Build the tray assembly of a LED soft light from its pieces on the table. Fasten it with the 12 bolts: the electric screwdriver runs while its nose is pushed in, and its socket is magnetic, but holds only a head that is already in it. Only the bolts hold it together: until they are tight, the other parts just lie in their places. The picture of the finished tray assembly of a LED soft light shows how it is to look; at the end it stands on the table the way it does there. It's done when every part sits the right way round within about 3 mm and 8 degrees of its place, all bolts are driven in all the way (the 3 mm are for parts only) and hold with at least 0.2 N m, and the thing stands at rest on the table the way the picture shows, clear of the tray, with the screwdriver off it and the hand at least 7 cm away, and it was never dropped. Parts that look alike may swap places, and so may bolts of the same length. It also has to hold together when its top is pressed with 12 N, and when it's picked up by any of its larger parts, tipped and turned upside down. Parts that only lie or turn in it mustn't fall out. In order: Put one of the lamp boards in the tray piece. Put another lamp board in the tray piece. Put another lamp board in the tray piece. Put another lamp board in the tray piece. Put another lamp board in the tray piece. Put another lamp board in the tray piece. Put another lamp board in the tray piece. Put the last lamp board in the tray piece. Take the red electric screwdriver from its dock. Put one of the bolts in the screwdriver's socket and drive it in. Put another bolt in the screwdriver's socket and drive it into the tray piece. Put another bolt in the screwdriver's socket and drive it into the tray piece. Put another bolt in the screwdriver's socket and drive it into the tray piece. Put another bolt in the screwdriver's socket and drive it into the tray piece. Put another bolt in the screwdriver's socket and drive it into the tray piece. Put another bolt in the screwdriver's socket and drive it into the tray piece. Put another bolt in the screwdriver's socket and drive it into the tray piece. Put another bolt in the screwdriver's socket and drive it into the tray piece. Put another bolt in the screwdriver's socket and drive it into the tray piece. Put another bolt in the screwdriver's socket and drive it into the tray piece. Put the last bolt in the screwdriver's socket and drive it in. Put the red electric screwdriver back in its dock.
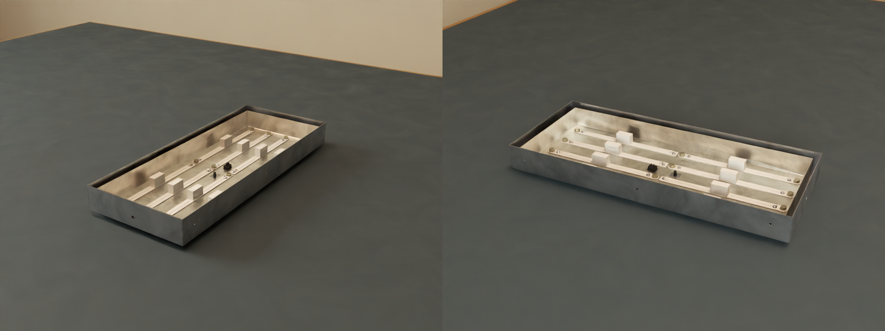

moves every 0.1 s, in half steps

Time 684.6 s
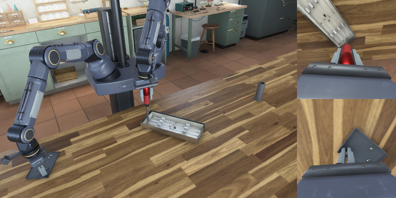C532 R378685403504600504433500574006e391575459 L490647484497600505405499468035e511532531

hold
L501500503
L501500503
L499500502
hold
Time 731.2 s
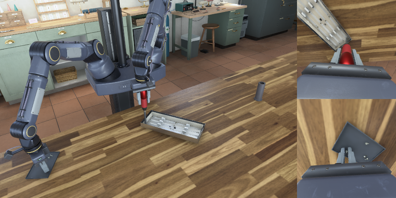C532 R378685408505600504439500579010e392571460 L486648478498600505405499468035e511536526

R501498503 L501498503
hold
L501498503
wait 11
R501500503
R498500504 L499496502
hold
L499498502
L501500503
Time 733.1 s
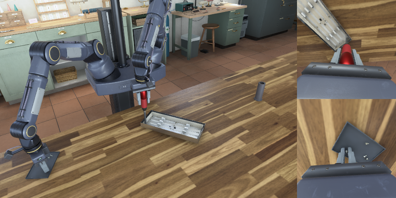C532 R378685408505600504439500579010e392571460 L486648477498600505405499468035e511536526

L502500501
hold
hold
hold
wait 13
L499500502
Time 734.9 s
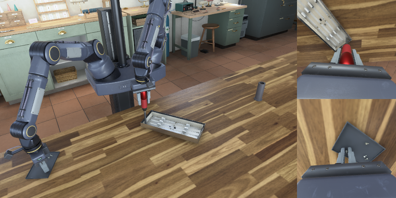C532 R378685408505600504439500579010e392571460 L486648477498600505405500468035e511536526

L501502503
R501502503500500500490 L501506503
L501510503
L499510502
L499508502
